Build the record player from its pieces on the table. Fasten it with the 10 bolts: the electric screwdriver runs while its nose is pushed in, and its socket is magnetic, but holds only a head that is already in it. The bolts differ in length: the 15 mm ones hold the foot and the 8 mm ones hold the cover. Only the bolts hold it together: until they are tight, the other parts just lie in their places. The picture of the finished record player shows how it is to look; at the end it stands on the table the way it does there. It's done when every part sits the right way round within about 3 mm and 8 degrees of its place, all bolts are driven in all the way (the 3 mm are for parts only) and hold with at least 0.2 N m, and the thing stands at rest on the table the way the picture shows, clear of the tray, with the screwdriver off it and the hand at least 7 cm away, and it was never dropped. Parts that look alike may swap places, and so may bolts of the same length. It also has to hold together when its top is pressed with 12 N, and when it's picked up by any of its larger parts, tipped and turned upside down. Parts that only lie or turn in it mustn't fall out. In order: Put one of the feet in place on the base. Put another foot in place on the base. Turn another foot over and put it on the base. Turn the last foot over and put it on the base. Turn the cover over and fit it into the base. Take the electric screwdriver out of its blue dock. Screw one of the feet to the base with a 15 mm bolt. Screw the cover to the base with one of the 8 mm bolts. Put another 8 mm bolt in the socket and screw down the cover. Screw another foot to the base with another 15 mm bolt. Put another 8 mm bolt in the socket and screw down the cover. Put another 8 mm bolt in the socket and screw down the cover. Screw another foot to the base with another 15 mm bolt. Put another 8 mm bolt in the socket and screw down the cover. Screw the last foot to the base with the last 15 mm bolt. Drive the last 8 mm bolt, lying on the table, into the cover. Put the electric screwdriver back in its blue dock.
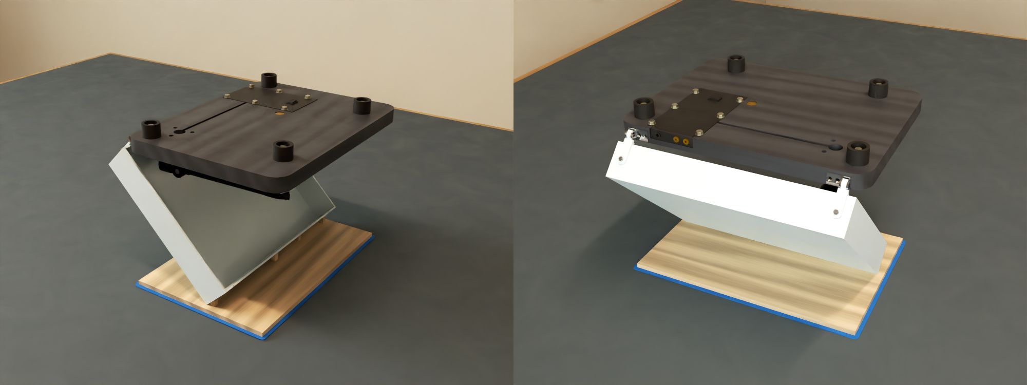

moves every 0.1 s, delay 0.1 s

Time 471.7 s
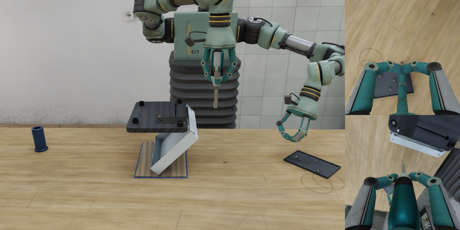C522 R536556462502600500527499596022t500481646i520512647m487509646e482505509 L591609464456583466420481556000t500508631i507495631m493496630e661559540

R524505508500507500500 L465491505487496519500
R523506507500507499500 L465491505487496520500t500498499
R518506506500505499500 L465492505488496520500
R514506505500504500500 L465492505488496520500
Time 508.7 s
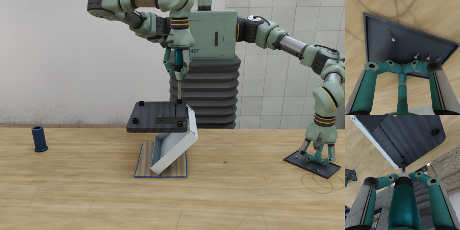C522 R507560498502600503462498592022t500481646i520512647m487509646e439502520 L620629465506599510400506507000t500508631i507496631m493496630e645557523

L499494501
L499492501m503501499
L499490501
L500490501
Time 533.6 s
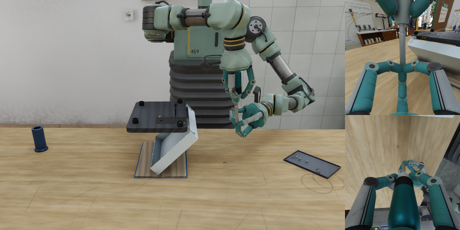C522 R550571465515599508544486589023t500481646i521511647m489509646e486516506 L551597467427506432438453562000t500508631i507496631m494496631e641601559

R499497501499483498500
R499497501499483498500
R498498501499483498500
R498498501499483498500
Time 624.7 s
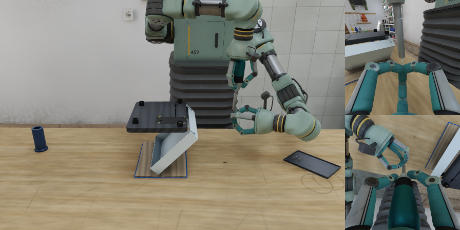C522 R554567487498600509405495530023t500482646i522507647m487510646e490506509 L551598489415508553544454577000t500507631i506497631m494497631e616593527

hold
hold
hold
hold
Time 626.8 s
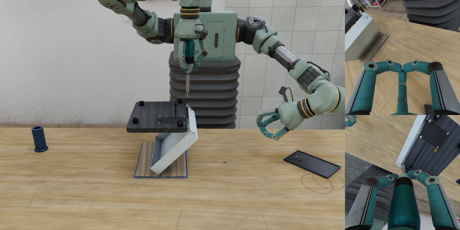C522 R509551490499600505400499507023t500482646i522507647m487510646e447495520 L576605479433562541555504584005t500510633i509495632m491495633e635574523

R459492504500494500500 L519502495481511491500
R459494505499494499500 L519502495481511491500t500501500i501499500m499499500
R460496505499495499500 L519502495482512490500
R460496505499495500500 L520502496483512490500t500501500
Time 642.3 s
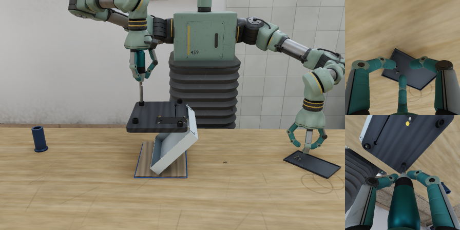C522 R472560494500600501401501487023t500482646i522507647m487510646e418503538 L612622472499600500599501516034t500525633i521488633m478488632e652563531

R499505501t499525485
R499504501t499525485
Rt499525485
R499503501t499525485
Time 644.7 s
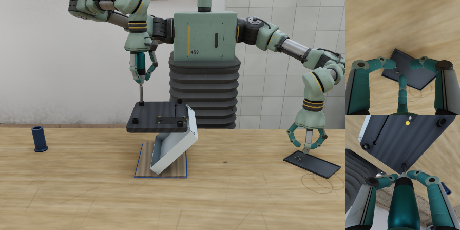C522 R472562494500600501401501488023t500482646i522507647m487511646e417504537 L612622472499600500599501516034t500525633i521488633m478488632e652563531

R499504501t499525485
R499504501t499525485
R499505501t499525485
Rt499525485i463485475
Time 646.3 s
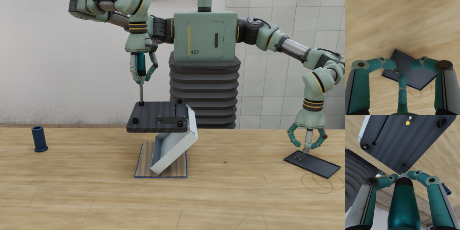C522 R472563494500600501401500487022t500482646i522507647m487510646e417505537 L612622472499600500599501516034t500525633i521488633m478488632e652563531

R499510501
hold
R499510501
hold
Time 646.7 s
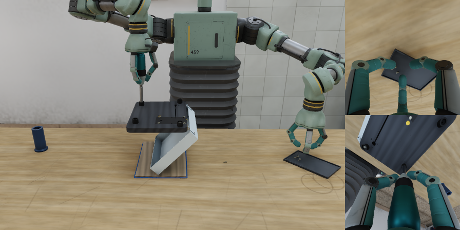C522 R472563494500600501401500487023t500483645i523505647m489513646e417505537 L612622472499600500599501516034t500525633i521488633m478488632e652563531

hold
hold
hold
hold
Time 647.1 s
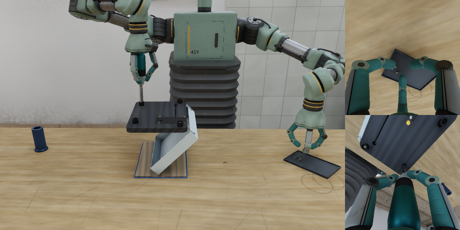C522 R472563494500600501401500487022t500483645i522506647m488512646e417505537 L612622472499600500599501516034t500525633i521488633m478488632e652563531

hold
hold
hold
hold
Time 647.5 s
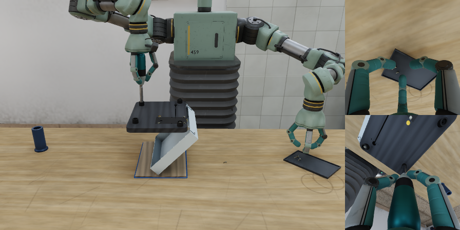C522 R472563494500600501401500487022t500483645i522506647m488512646e417505537 L612622472499600500599501516034t500525633i521488633m478488632e652563531

hold
hold
hold
R498511500t500513494i479492490m515489490
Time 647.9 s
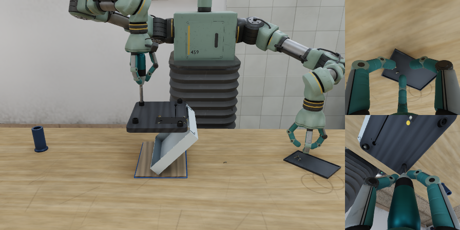C522 R472563494500600501401500487022t500483645i522506647m488512646e417505537 L612622472499600500599501516034t500525633i521488633m478488632e652563531

Rt500499500i499500500m501500500
Rt500498500i501501500m499501500
Rt500497500i502501500m498501500
Rt500497500i503501500m498501500
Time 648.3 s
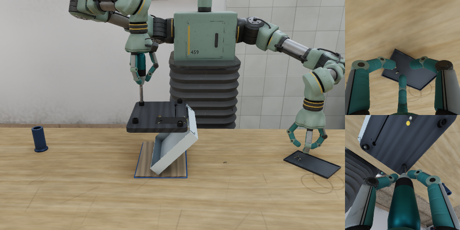C522 R472563493500600501401500487027t500480646i524508648m485513646e417505537 L613622472499600500599501516034t500525633i521488633m478488632e652563531

R497511501500500500500t500492500i505505499m492503500
R497511501499500500500t500491500i504506499m488504499
Ri502506499m490502500
Rt500496501i500504500
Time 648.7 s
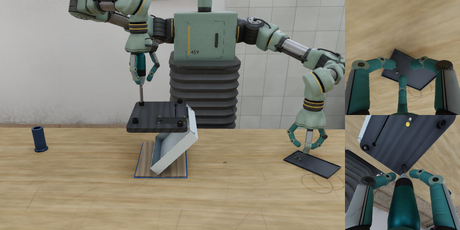C522 R472563493501600499401500487044t500471646i528513647m475516646e417505537 L612622472499600500599501516034t500525633i521488633m478488632e652563531

Ri499502500
Rt500504500i495499500m503497500
Rt500505500
Rt500505500
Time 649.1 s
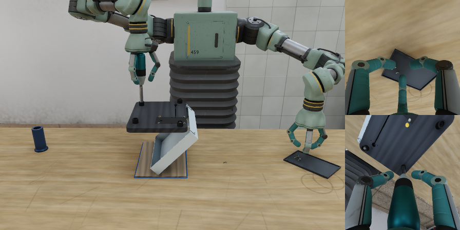C522 R472563493501600499401501487042t500472647i526514647m475515646e417505537 L612622472499600500599501516034t500525633i521488633m478488632e652563531

Rt500505500i496498500m503498500
Rt500505500i496498500m503498500
Rt500505500i496498500m503498500
R498511501t500505500i496498500m503498500
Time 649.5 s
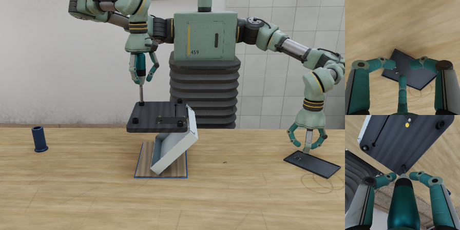C522 R472563493501600499401501487032t500478647i521512647m478512646e417505537 L612622472499600500599501516034t500525633i521488633m478488632e652563531

Rt500505500i500500499m503498500
Rt500501500i501500500m503498501
Rt500499500i501500500m503498501
Rm504498500
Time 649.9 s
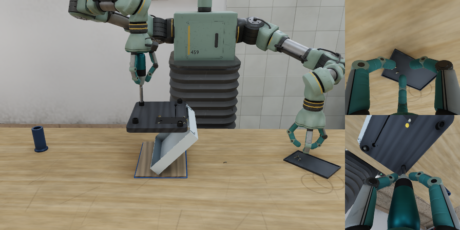C522 R472563493501600499401501487028t500481647i521513647m481511647e417505537 L613622472499600500599501516034t500525633i521488633m478488632e652563531

Rt500506498i494497498m506497497
Rt500517492i481489490m519489489
Rt500525486i470483481m529483479
Rt500527484i468481477m532482476
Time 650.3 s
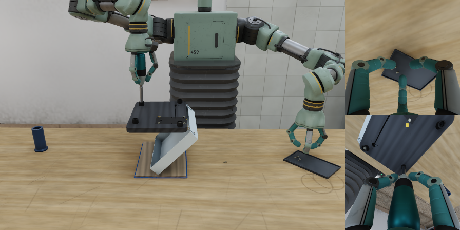C522 R472563493501600499401501487024t500482646i520511646m483510646e417505537 L612622472499600500599501516034t500525633i521488633m478488632e652563531

hold
Rm531482476
hold
hold
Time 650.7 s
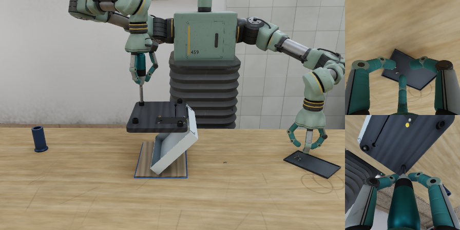C522 R472563493501600499401501487023t500483646i519511646m484509646e417505537 L612622472499600500599501516034t500525633i521488633m478488632e652563531

hold
hold
hold
hold
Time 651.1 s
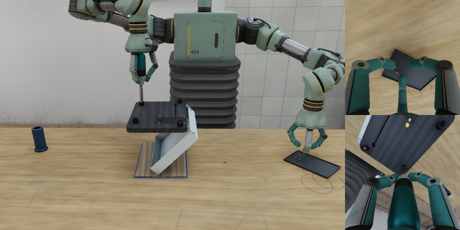C522 R472563493501600499401501487023t500483646i519511646m484509646e417505537 L612622472499600500599501516034t500525633i521488633m478488632e652563531

hold
hold
hold
hold
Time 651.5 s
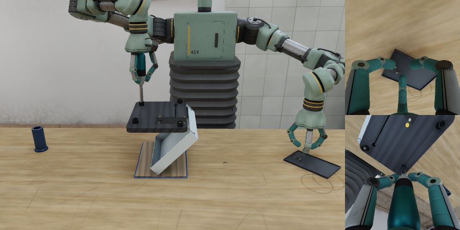C522 R472563493501600499401501487023t500483646i519511646m484509646e417505537 L612622472499600500599501516034t500525633i521488633m478488632e652563531

hold
hold
hold
hold
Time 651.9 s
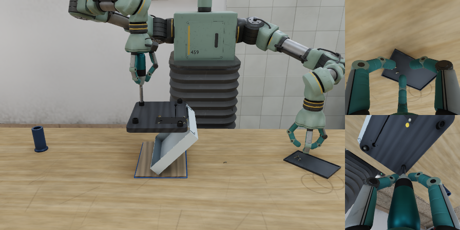C522 R472563493501600499401501487023t500483646i519511646m484509646e417505537 L612622472499600500599501516034t500525633i521488633m478488632e652563531

hold
hold
hold
hold
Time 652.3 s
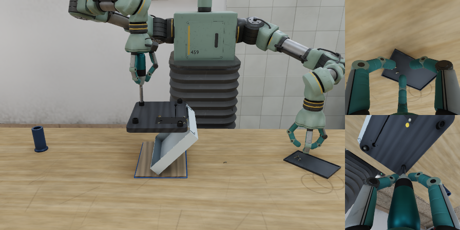C522 R472563493501600499401501487023t500483646i519511646m484509646e417505537 L612622472499600500599501516034t500525633i521488633m478488632e652563531

hold
hold
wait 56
R497509501 L499496500
R498505501 L498488499
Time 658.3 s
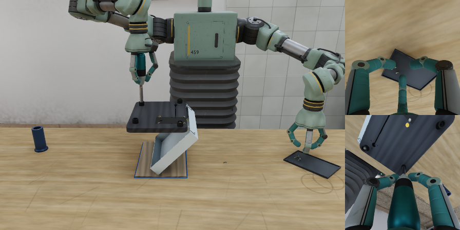C522 R472563493501600499401501487023t500483646i519511646m484509646e417505537 L612622472499600500599501516034t500525633i521488633m478488632e652563531

R498500501 L497479497499498500500t500498500i499500500m501500500
R498495502 L494475495499493500500t500496498i496502498m503502498
R498489502 L491477492500487500500t500495498i494503497m506503497
R498482502 L487485489500482500500t500495497i493504496m507504496
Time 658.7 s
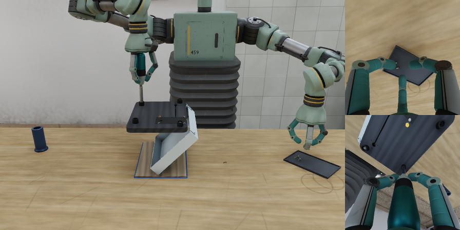C522 R472562493501600500401501487023t500483646i519511646m484509646e417504538 L611616471499600499598501520030t500522632i520489632m480489632e652560529

R498476501 L486494487500480499500t500497499i497502498m504502498
R499473502500500501500 L488507490500481499500t500497499i496502499m504502499e484505488
R500478502 L492517493500485500500t500499501i499501501m501500501
R501485502 L496522497500489500500t500497500i497502500m503502500
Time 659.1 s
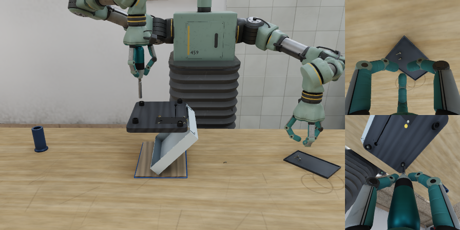C522 R472554493500600500401500487023t500483646i519511646m484509646e418500539 L607616466500600500590501544018t500518630i514492629m486492629e647560525

L498521499500493500500t500496499i497502499m503502499
L500513500t500496499i496502499m504502499
Lt500497499m503502499
L500500501t500497500i497502500m503502500
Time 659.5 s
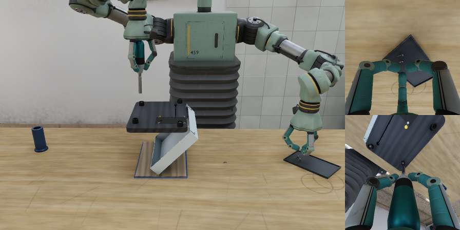C522 R472553493500600500401500487023t500483646i519511646m484509646e419499539 L607622466500600500587500549010t500514630i510494629m489494629e645564525

hold
Lt500497500i497502499m502501500
Lt500497500m503501500
Lt500503503i504498504m497498504
hold
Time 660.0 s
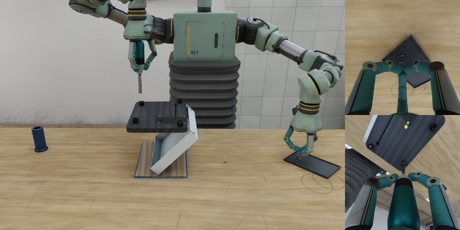C522 R472553493500600500401500487023t500483646i519511646m484509646e419499539 L606622466500600500587500549004t500510630i508496629m492495629e645564525

hold
Lt500501501
R500498501
hold
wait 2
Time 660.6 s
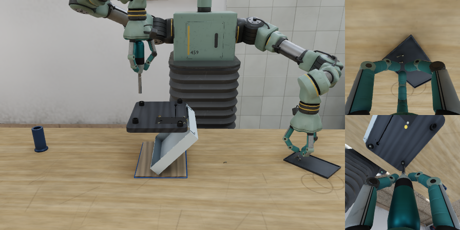C522 R472553493500600500401500487023t500483646i519511646m484509646e419499539 L606622466500600500587500549012t500514633i512493633m488493633e645564525

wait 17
L500502501
L500507501
L499511502
L499511501
L500510501
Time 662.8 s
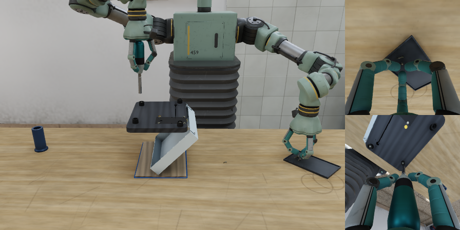C522 R472553493500600500401500487023t500483646i519511646m484509646e419499539 L606626466500600500587500549012t500514633i512493633m488493633e645566525

L500508501
L500506501
hold
hold
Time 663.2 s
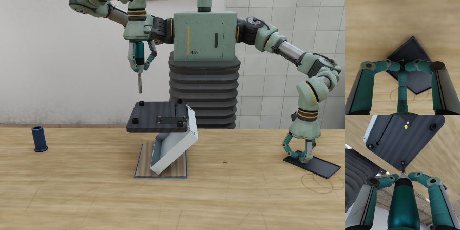C522 R472553493500600500401500487023t500483646i519511646m484509646e419499539 L606628466500600500587501549012t500514633i512493633m488493633e644567526

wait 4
Lt500498499i498501499m502501499
Lt500496498i495502497m504503497
Lt500495497i494503496m506504496
Lt500495497i494503496m506504496
Lt500497499i496502498m504502498
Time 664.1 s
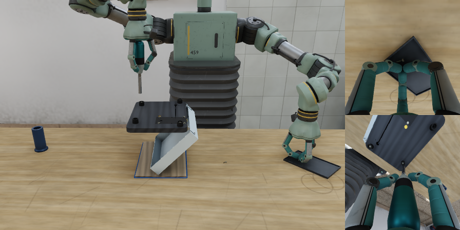C522 R472553493500600500401500487023t500483646i519511646m484509646e419499539 L606628466500600500587501549001t500509630i507496630m493496629e644567526

Li497502499
hold
Lt500498499i496502498m504501498
Lt500498499i497502498m504501498
Lt500497499i496502498m505502498
Rm530482476 Lt500498499m504501498
Lt500497499m505502498
Li495503497m505502497
hold
Lt500496498i494503497m506502497
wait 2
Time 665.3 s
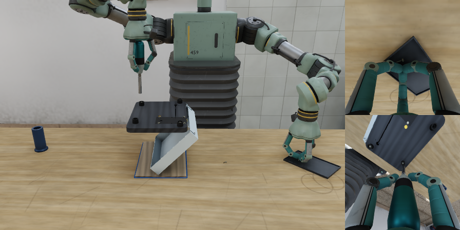C522 R472553493500600500401500487023t500483646i519511646m484509646e419499539 L606628466500600500587501549000t500508631i507496631m493497631e644567526

Li495503497m505502497
L502499499t500498499i496502498m504501498
L505499497t500497498
L509499494
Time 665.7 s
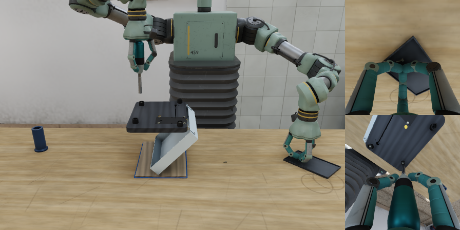C522 R472553493500600500401500487023t500483646i519511646m484509646e419499539 L607628465500600500587501549000t500508632i507496632m493497631e644567526

L511499492i495503497m505502497
L512499491t500496498
L511499492t500496497i494503496m506503496
L508499494t500496498m506502497
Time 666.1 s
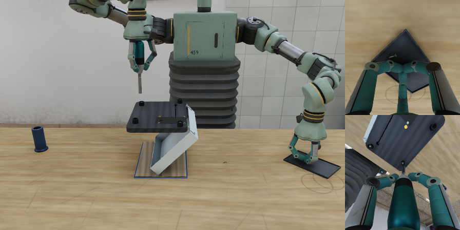C522 R472553493500600500401500487023t500483646i519511646m484509646e419499539 L611628462500600500587501549000t500507632i507496631m493497631e644566525

Lt500499499i498501499m503501499
Lt500503500i502499500m498498500
Lt500504501i504498501m496497501
Li503498501
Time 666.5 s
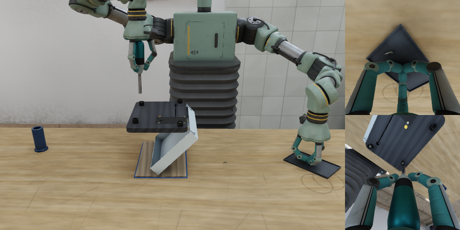C522 R472553493500600500401500487023t500483646i519511646m484509646e419499539 L612628461500600500587501549003t500510632i508495632m492496632e643566525

L500498501m498498501
Lt500503500i503498500m498498500
hold
Li502499500m498499500
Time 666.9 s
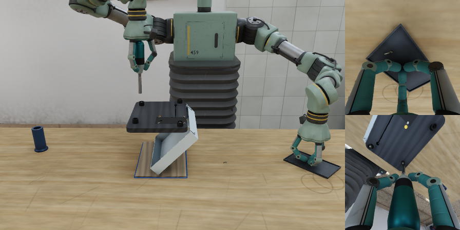C522 R472553493500600500401500487023t500483646i519511646m484509646e419499539 L612628461500600500587501549010t500513633i511493632m489493632e643566525

hold
L500497501t500503500i502499500m497499500
L500494502
L500491502t500507500i506497500m494497500
L500488501
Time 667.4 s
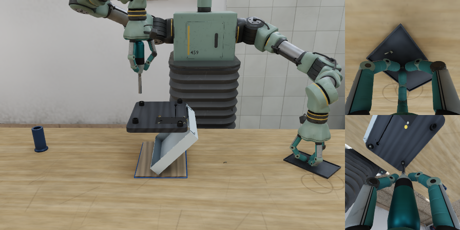C522 R472553493500600500401500487023t500483646i519511646m484509646e419499539 L612627461500600500587501549016t500516633i514492632m486492632e644565525

L500487501t500507500i507496500m494496500
L500486501t500505500m495497500
L500488501
L500492501
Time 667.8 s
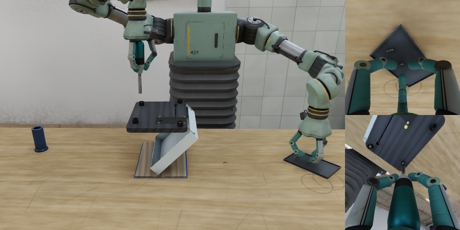C522 R472553493500600500401500487023t500483646i519511646m484509646e419499539 L612623461500600500587501549032t500524633i521488632m479488632e645563524

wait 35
Rt500527484
Rm530482477
hold
hold
hold
hold
L500499501499502500500t500499500i499500500m501500500
L499499501499509500500
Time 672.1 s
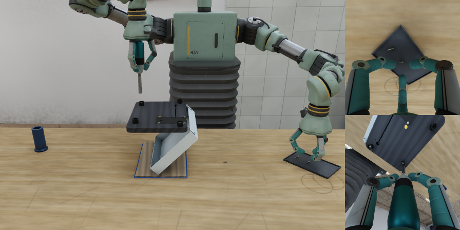C522 R472553493500600500401500487023t500483646i519511646m484509646e419499539 L612622461500600500587501549034t500525633i521488632m479488632e645563524

L499500501500516500500t500499500
L498500500500521500500t500497499i497502499m503502499
L499500500500523501500t500495498i495503497m505503497
L498501501500523501500t500494497i493504496m507504496
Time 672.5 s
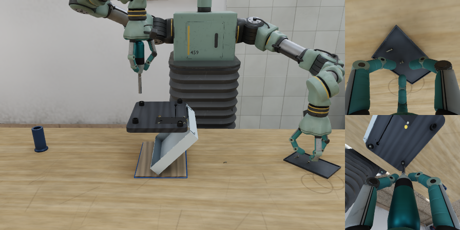C522 R472553493500600500401500487023t500483646i519511646m484509646e419499539 L611622461500600499595501532030t500523632i519489632m480488632e645562524

L499501501500524500500t500497498i496502498m504502498
L498501501500523500500t500497499i496502499m504502499
L498501500500524500500t500499501i499501501m501501501
L498501500500523500500t500497500i497502500m503502500
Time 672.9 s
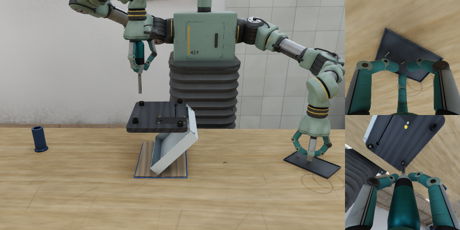C522 R472553493500600500401500487023t500483646i519511646m484509646e419499539 L611623461499600499600501504018t500518630i514492629m486492629e645561523

L498501500500524500500t500498500i499501500m501501500
L498501500500523500500t500496499i497502499m503502499
L498501501500524500500t500498500i498501500m501501500
L498501501500523500500t500497499i497502499m503502499
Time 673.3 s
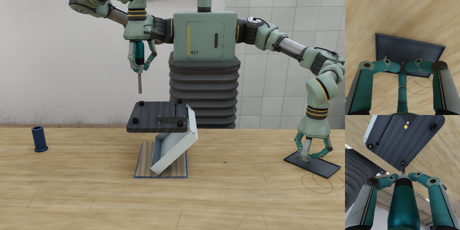C522 R472553493500600500401500487023t500483646i519511646m484509646e419499539 L610624460499600500597501476012t500515630i512493629m488493629e644559523

L499500501499523500500t500499500i499501500m501501500
L499500500499522500500t500497499i497501499m503502499
L499500501500519500500t500497500i497501500m503502500
L499500501500512500500
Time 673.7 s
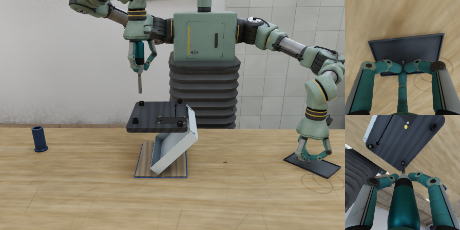C522 R472553493500600500401500487023t500483646i519511646m484509646e419499539 L610625460499600500586501448005t500511629i508495629m491495629e644558522

Lt500503503i504498504m497498504
hold
Li504498503
Lt500501501
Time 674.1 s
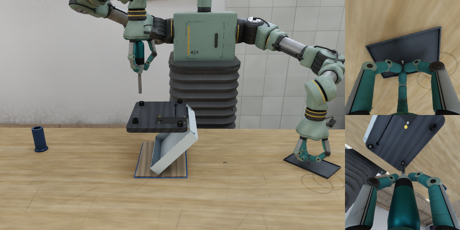C522 R472553493500600500401500487023t500483646i519511646m484509646e419499539 L609625460499600500583501444010t500514632i511493632m489494632e644558522

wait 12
L500500501
L501503501500499500500
L501506501
L501507502
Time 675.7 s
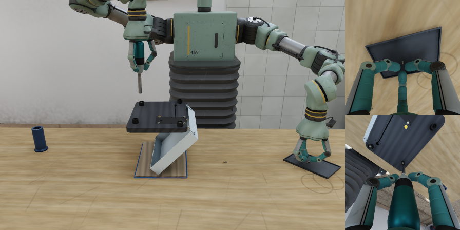C522 R472553493500600500401500487023t500483646i519511646m484509646e419499539 L610626460499600500583501445012t500514633i512493632m488493632e644559522

L500507502
L500506501
L500505500
hold
